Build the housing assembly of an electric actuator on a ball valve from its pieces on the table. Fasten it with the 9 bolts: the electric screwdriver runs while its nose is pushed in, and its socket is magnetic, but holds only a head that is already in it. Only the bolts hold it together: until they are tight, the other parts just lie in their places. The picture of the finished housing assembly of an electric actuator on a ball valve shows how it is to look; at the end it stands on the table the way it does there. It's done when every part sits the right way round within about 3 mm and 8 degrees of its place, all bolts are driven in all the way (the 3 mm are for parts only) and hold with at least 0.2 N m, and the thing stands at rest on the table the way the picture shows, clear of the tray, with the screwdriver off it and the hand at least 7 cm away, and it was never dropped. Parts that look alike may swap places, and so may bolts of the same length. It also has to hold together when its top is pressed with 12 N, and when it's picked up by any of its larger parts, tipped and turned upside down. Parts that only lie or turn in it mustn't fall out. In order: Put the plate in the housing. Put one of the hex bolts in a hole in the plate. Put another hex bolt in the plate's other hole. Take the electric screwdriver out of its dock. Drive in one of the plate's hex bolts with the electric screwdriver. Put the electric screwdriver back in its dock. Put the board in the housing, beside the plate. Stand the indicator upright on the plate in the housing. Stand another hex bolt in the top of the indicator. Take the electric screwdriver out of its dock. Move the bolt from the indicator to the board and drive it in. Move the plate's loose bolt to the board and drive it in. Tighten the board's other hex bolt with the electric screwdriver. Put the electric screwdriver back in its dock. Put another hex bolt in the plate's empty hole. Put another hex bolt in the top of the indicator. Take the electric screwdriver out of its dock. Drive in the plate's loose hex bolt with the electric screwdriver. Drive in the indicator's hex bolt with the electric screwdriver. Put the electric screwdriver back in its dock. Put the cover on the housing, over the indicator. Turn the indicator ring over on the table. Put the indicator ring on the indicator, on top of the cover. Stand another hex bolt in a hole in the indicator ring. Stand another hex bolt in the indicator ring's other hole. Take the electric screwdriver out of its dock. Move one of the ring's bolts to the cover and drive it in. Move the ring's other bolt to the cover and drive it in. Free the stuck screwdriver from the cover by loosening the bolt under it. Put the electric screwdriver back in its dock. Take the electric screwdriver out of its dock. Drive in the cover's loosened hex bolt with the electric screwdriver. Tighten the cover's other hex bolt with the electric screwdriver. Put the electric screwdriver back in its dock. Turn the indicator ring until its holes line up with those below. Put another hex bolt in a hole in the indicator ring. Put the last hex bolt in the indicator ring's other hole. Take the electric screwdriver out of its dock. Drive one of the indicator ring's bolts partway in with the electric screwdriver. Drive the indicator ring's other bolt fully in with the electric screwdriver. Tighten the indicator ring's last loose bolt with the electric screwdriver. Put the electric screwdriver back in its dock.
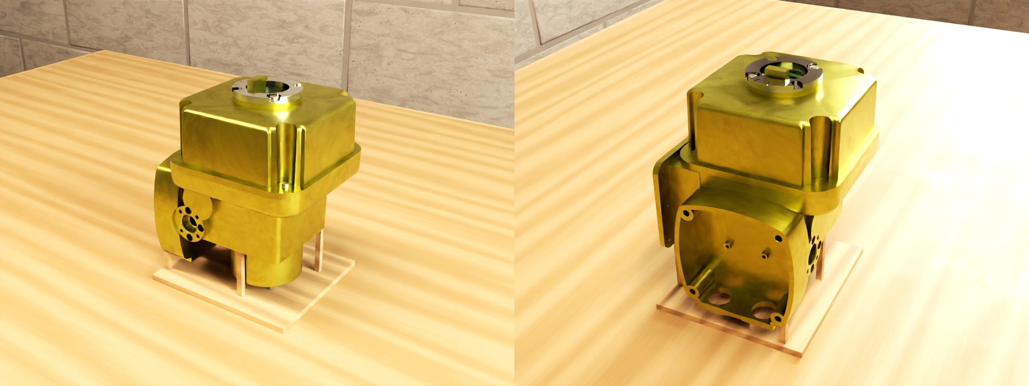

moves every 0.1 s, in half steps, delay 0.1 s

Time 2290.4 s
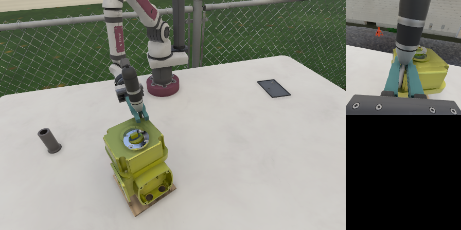C541 R476590349540515410408500460012

hold
hold
hold
hold
hold
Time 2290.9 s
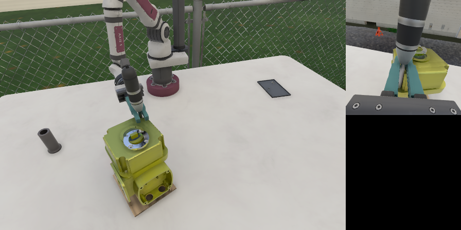C541 R476590349540515410408500460012

hold
hold
hold
hold
hold
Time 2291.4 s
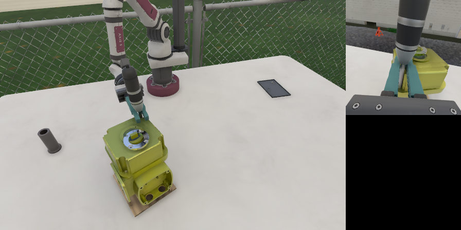C541 R476590349540515409408500460012

hold
hold
hold
hold
hold
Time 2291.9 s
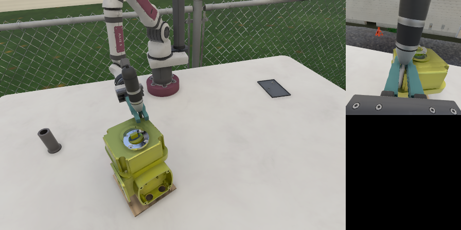C541 R476590349540515409408500460012

hold
hold
hold
hold
hold
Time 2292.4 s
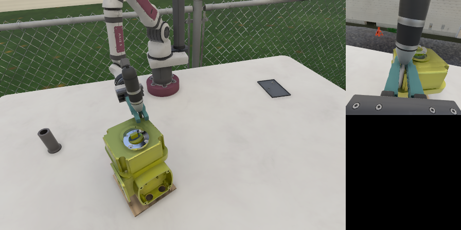C541 R476590349540515409408500460012

hold
hold
hold
hold
hold
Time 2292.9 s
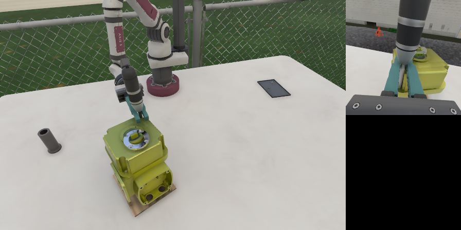C541 R476590349540515409408500460012

hold
hold
hold
hold
hold
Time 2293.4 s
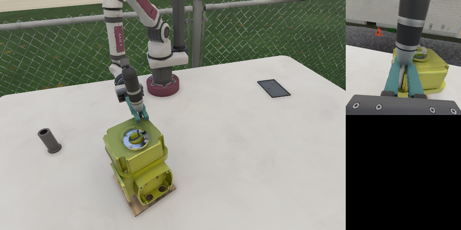C541 R476590349540515409408500460012

hold
hold
hold
hold
hold
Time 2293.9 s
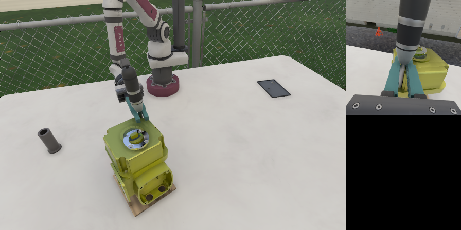C541 R476590349540515409408500460012

hold
hold
hold
hold
hold
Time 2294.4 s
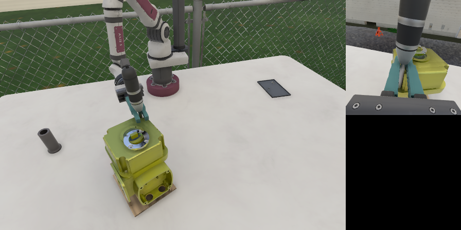C541 R476590349540515409408500460012

hold
hold
hold
hold
hold
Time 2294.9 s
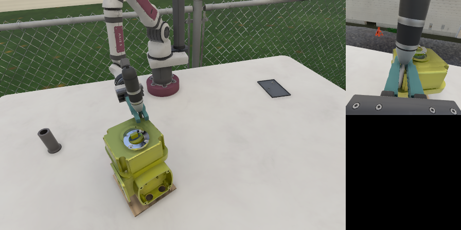C541 R476590349540515409408500460012

hold
hold
hold
hold
hold
